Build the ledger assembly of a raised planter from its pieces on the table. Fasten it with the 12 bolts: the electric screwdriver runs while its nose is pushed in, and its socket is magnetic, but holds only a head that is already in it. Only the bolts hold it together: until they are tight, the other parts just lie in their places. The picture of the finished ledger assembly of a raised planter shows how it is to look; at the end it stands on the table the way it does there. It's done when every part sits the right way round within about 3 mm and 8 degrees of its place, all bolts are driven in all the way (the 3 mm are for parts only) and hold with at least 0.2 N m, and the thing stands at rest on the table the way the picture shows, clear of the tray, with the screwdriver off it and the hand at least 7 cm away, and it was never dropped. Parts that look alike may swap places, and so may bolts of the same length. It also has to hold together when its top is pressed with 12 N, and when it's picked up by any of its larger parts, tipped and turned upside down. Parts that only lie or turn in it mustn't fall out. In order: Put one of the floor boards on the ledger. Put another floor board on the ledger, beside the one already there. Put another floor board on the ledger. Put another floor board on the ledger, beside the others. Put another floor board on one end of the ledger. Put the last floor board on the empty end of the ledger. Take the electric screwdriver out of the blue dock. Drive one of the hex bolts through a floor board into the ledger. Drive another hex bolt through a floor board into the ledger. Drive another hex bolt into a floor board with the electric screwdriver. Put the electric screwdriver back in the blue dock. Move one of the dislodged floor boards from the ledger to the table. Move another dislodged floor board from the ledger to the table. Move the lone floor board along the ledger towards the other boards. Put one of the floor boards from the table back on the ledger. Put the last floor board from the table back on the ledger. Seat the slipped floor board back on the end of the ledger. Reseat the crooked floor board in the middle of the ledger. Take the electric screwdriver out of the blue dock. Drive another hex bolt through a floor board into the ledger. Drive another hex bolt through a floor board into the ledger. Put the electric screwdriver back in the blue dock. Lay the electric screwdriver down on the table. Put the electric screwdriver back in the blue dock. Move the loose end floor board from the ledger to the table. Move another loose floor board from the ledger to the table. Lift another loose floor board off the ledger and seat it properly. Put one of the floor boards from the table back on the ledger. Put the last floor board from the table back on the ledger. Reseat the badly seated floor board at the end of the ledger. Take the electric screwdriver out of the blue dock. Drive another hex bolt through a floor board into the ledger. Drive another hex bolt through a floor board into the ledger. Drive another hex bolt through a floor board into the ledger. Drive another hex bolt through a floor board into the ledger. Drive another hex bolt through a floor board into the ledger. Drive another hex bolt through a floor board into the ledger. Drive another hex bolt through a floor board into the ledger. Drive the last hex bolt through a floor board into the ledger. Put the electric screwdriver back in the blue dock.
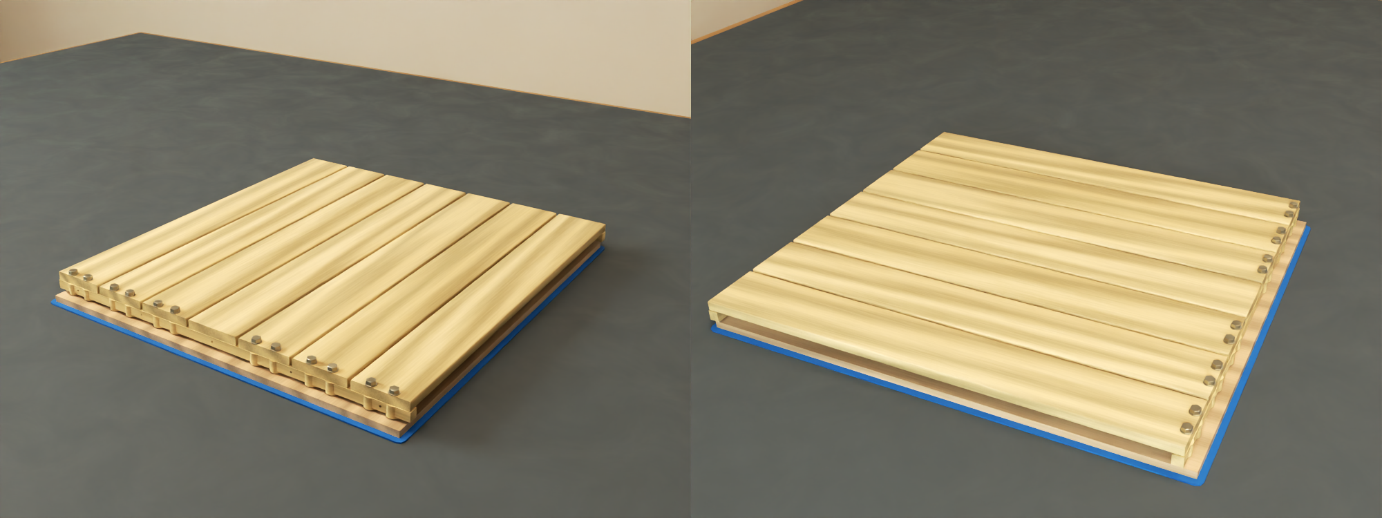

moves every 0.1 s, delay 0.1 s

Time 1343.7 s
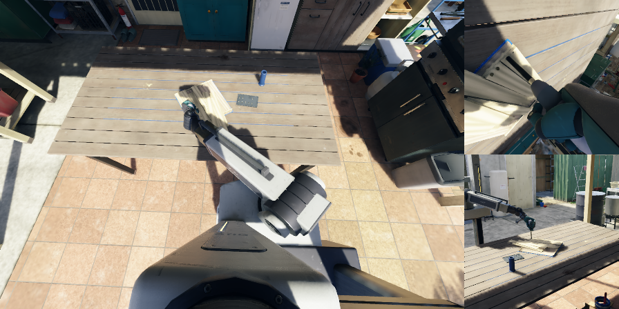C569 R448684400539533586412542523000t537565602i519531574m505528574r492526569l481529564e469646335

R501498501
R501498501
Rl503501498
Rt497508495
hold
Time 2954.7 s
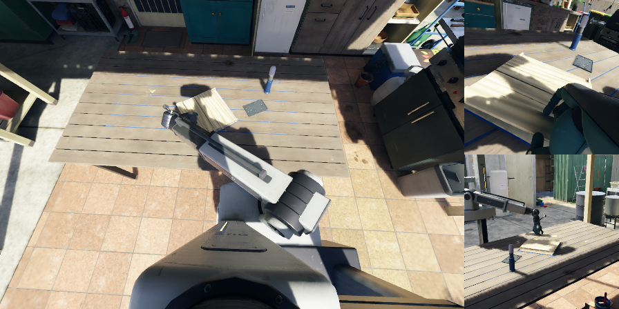C568 R439704394472592528585510552013t517525604i517572605m507533570r492529565l483531557e451649349

R538499535
R540501534501501501500
R542502534
R541503531500501501500
R541504529
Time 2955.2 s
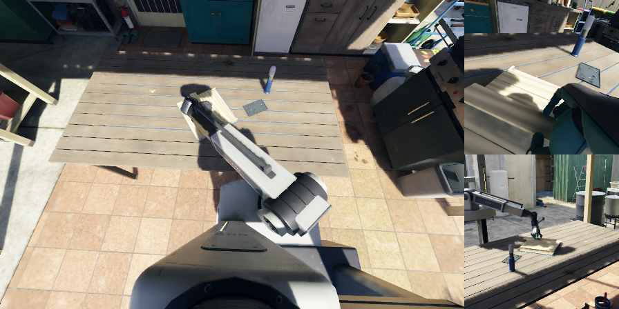C568 R462704414470591529585512551013t517525604i517572605m507533570r492529565l483531557e469649363

R542505529501501501500
R542505529
R538507527501501501500
R531509523t500508498
R522510517
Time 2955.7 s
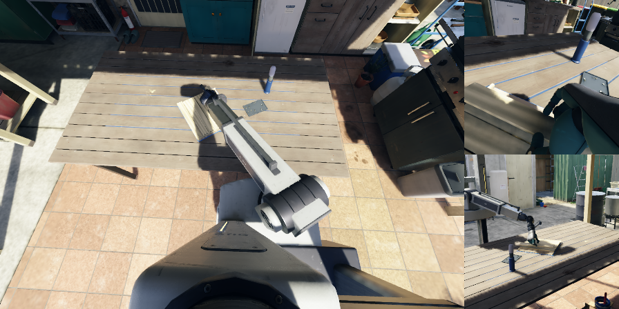C569 R479713424469590529585513551013t517525604i517572605m507533570r492529565l483531557e484658372

R514510511500500500500
R507507505
hold
hold
hold
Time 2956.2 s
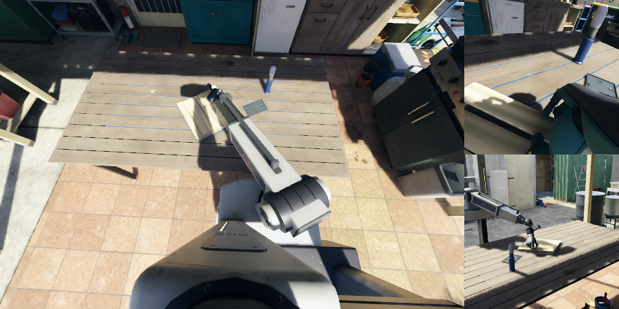C569 R483716427469590529585513551013t517525605i517572605m507533570r492529565l483531557e487660374

hold
R501500501
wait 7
Ri501491496
hold
hold
hold
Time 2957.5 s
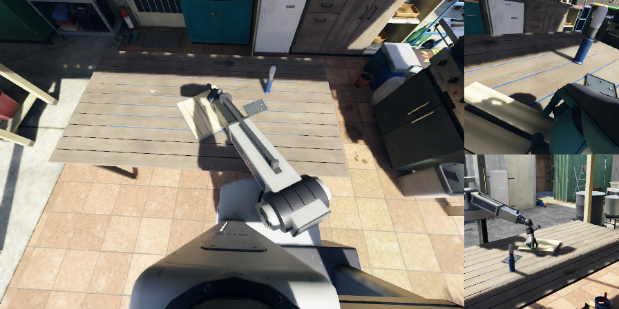C569 R483716427469590529585513551013t517524605i517572605m507533570r492529565l483531557e487660374

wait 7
R501500500
R501500500499500500500
R501501500498500500500t500509497
R501501500498500500500
R501501500498500500500
R501501501497500500500
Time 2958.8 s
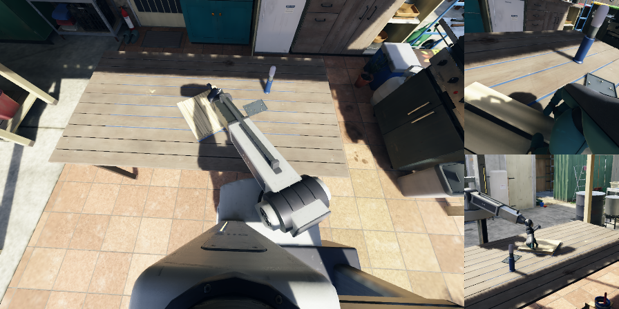C569 R483716427469591527585514551013t517524605i517572605m507533570r492529565l483531557e487660375

R501501501
R501501500498500500500
R501502499498500500500
R501502500
R501503501
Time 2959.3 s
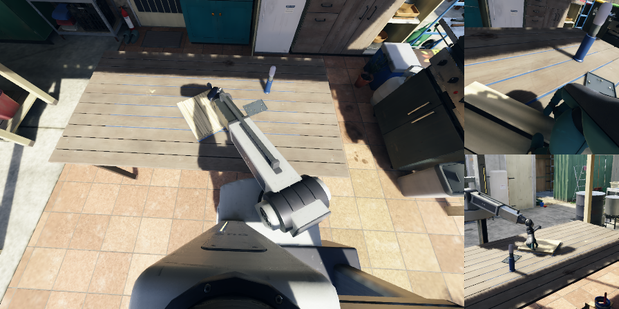C569 R483717427469592524585516550013t517524605i517572605m507533570r492529565l483531557e487660377

R501503501
R501503501
R501502501
R501501500
hold
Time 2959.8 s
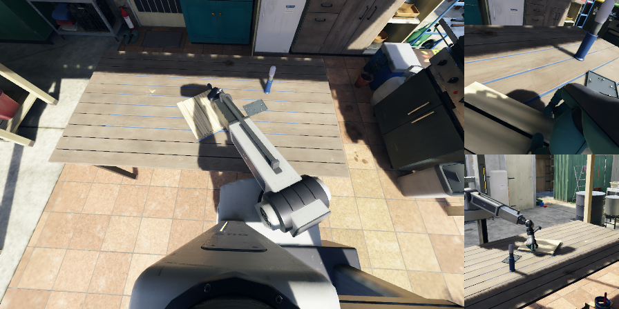C569 R483719427469592524585516550013t517524605i517572605m507533570r492529565l483531557e487661377

hold
R501500501
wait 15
Rt501509496
hold
hold
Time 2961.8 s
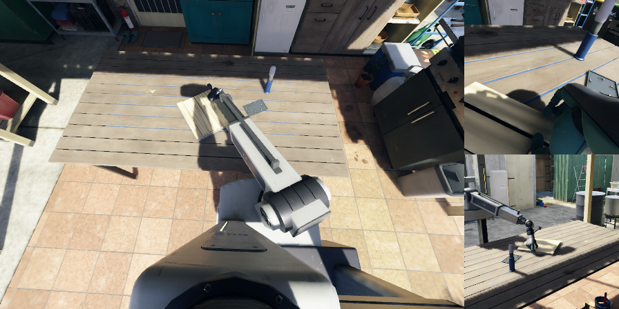C569 R483719427469592524585516550013t517524605i517572605m507533570r492529565l483531557e487662377

hold
Rt500509497
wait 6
Rt500505498i501495498
Rt500501500i500499500r500500499
Rt500499500i500501500r500499500
Rr499500500
Rt500498500i500502500r500500499
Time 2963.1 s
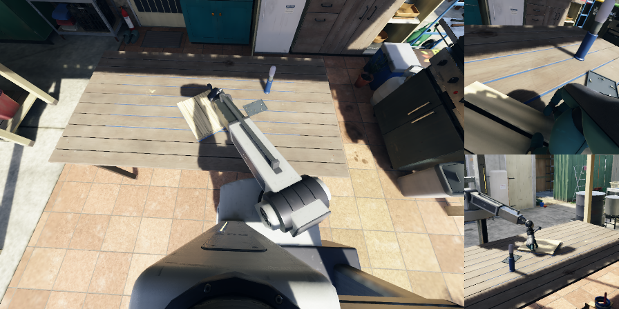C569 R483719427469592524585516550014t517524605i517572605m507533570r492528565l483531557e487662377

Rt499496501i499504500m500501506r500500503l500499504
Rt499494502i499505500m500502509r500500503l499500509
Rm500502509r500502509l499501507
Rm499502508r500502506l500501505
Rm499502507r500501505
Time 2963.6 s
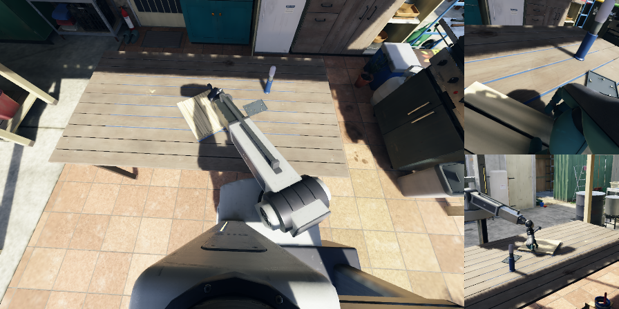C569 R483719427469592524585516550023t516518607i516578605m507535580r492530573l482531565e487662377

Rm500501506r499502505l500501506
Rm500501504
R500498500l500501502
R499495500l500501502
R500490500m500500501
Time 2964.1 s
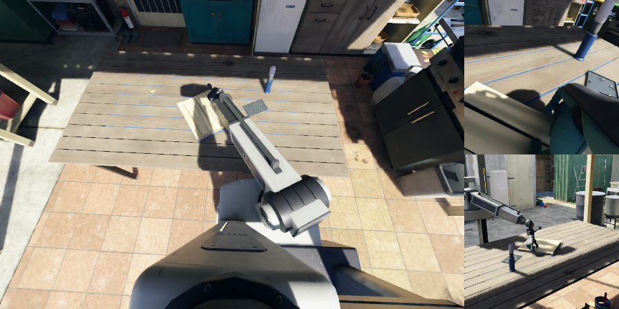C569 R483718427469592524585516550024t516518607i516578605m506536586r491532578l482532569e486661377

R501486500
R501487499
R501492500
hold
hold
